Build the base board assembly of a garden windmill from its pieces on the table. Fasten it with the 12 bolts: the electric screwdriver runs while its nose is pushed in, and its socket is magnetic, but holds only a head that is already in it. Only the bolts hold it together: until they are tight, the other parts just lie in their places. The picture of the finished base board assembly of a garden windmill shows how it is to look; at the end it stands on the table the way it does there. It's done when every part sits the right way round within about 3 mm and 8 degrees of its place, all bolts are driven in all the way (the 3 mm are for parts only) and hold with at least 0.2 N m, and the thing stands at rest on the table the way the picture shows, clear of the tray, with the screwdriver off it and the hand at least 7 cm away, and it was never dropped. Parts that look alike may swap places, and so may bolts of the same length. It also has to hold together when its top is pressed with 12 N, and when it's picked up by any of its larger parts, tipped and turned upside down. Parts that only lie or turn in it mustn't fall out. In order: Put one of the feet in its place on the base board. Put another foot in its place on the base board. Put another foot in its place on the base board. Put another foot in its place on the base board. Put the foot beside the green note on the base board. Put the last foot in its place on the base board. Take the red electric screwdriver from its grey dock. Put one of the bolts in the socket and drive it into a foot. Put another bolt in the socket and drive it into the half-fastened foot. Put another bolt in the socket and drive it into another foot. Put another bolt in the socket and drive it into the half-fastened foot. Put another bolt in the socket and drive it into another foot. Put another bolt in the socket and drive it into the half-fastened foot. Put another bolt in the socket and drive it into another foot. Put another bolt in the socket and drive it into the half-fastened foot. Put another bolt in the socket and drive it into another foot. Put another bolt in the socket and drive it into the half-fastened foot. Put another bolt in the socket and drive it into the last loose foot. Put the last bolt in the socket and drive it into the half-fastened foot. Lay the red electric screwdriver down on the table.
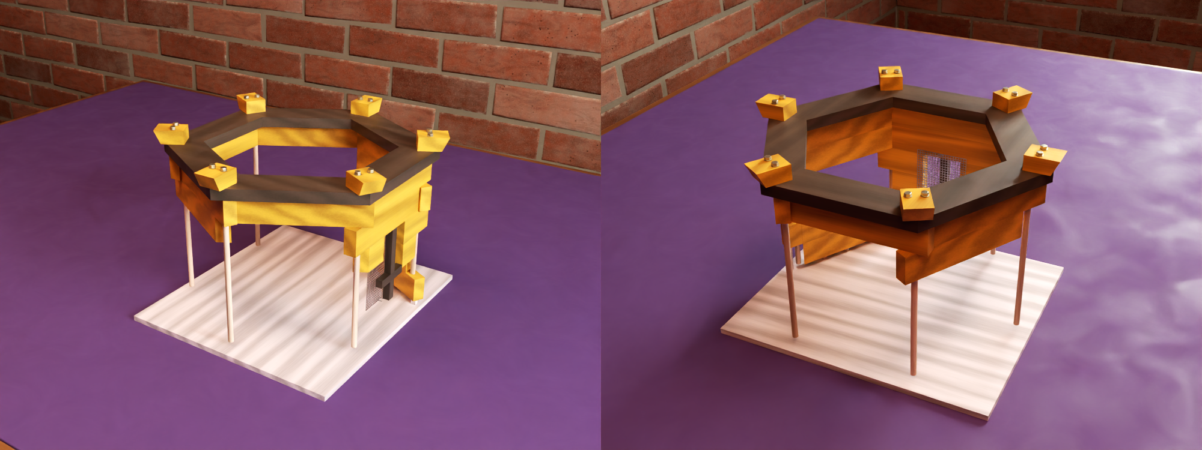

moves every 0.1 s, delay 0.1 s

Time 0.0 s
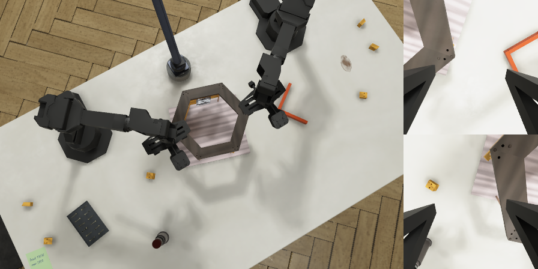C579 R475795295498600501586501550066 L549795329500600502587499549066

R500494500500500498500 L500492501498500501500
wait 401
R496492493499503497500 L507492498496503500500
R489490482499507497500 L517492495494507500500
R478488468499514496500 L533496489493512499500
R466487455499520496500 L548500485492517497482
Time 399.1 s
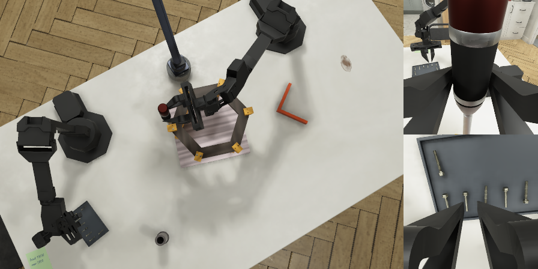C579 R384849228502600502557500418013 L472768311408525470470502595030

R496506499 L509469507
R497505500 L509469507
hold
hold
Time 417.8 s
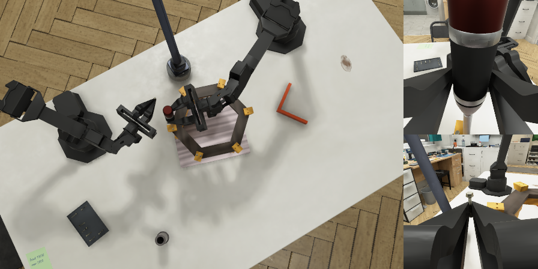C579 R464790331559512580580498441002 L475777311409525467467503594030

L503455509
L503454509495500505500
L503454507496500505500
L502459506496501504500
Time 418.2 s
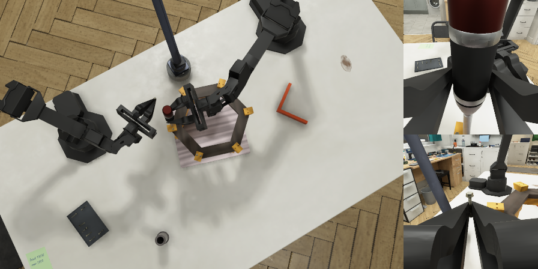C579 R464790331559512580580498441002 L475775312409525467466503594030

L500465503497501503500
L499470502498501502500
L500473501
L500477501
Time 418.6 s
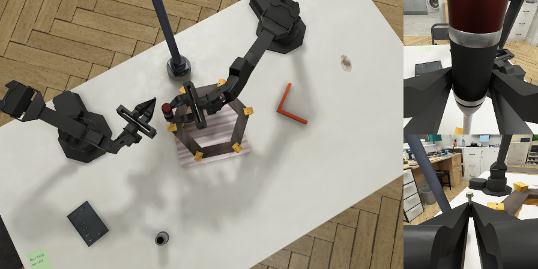C579 R464790331559512580580498441002 L474770312409525467467502594030

hold
hold
hold
hold
hold
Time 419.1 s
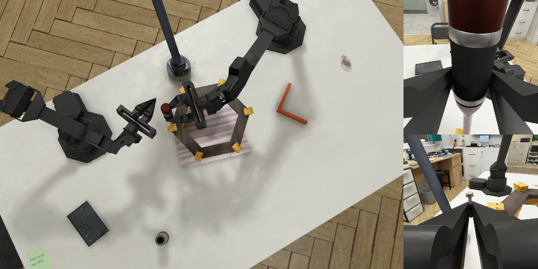C579 R464790331559512580580497441002 L474768312409526468467502594030

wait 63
R501493500500501497500 L501482503
R500494501500507498500 L499475504
R500496501501514498500 L496466507
R498498502501517499500 L488454515
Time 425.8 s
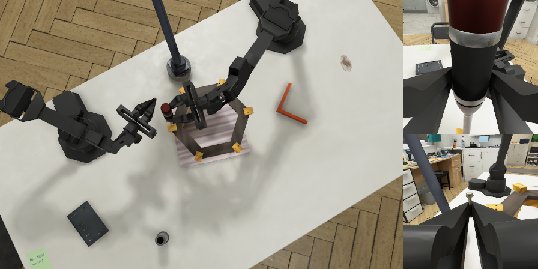C579 R465789331561512579579497439002 L474768312409526467467502594030

R498500502501516499500 L480446526
R498499501501511499500 L478436538495500504500
R499498500 L479430547493499506500
L484442545
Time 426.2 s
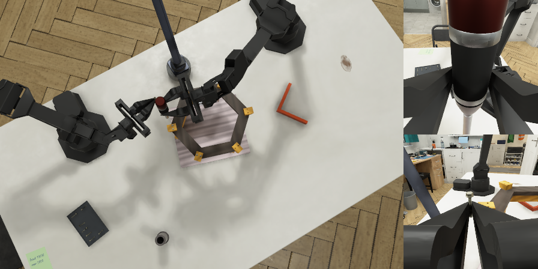C579 R464790331573512567568497427002 L470758316409526467466501594030

L492452539493498506500
L499462530
L503475521496499505500
L505478515
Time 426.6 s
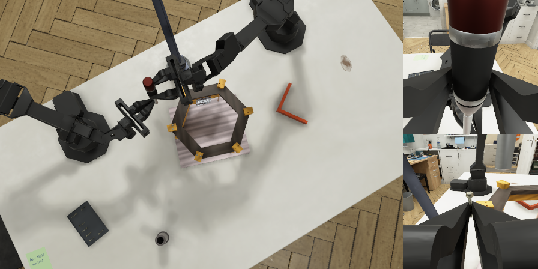C579 R464790331574512566567497426002 L462752327409524466465503594030

L506475514
L507472513
L507470514
L507470514496499505500
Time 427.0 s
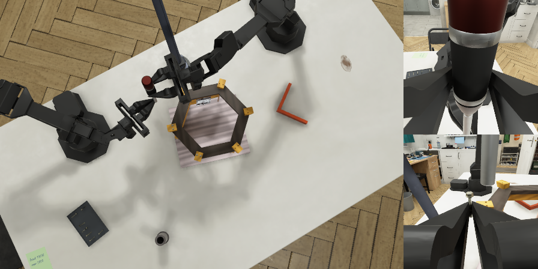C579 R464790331574512566567497426002 L462755328410525465465502594030

L507470513
hold
L507469511
hold
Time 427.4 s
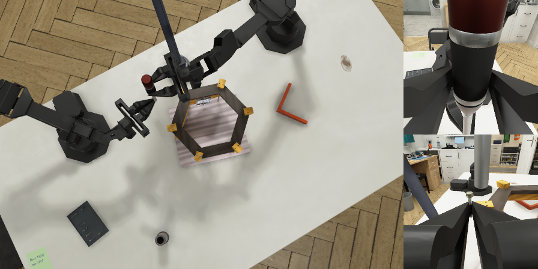C579 R464790331574512566567497426002 L461756329410525465464502593030

L508468510
hold
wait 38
L507469510
L506470511
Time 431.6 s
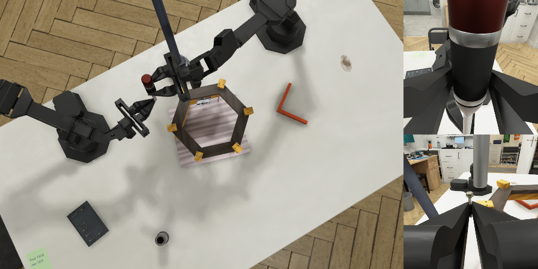C579 R464791331574512566567497426002 L461756329410525465464502593030

L506471512
L506471514
L506470514
L506470514
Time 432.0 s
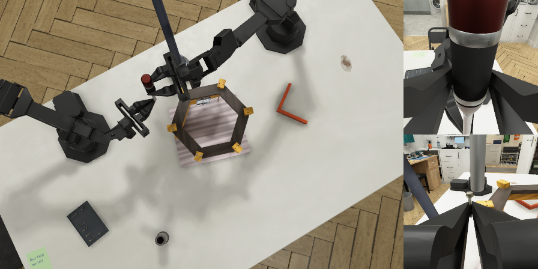C579 R464791331574512566567497426002 L461757330410525465464502593030

L506471512
L507471511
L507471510
L508471509
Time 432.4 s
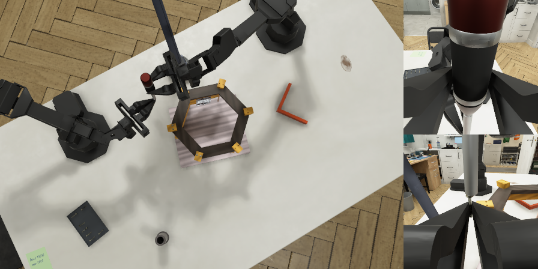C579 R464791331574512566567497426002 L460758331410525465464502593030

L507472509
hold
L506472510
hold
L505472511
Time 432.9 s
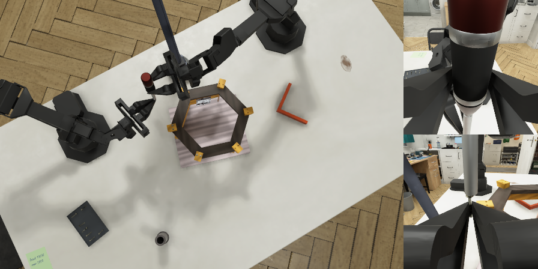C579 R464791331574512566567497426002 L461758331410524464464502593030

hold
L504473511
hold
L505473510
L506474510
L506475510
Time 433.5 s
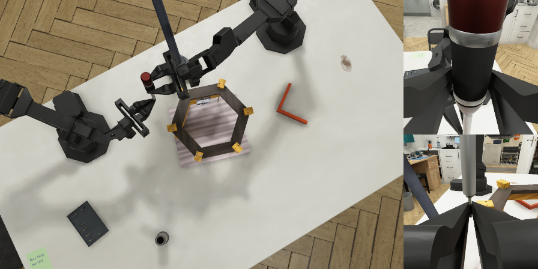C579 R464791331574512566567497426002 L460758331410524464464503593030

hold
L506476509
L505477508
hold
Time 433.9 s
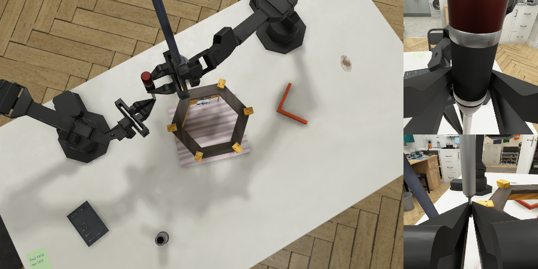C579 R464791331574512566567497426002 L461758332410524464464503593030

L505477508
hold
hold
hold
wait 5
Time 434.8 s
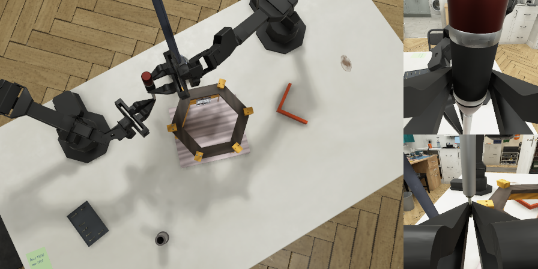C579 R464791331574512566567497426002 L461758332410523464464503593030

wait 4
R500495500501501499500
R500495500501502499500
R500495500501504499500
hold
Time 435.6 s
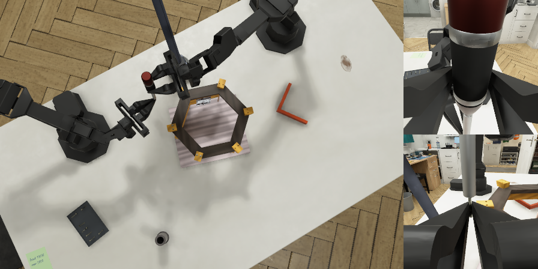C579 R464791331575512566566498425002 L461758332410524464464503593030

R500495500501504498500
R500495500501504499500
R500495500501504499500
R500495500501504499500
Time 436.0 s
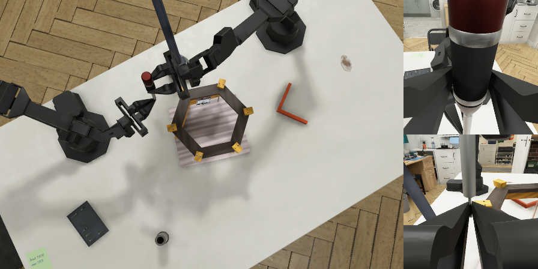C579 R464791331577512563563498423002 L461758332410524464464503593030

hold
hold
R500495500501502498500
hold
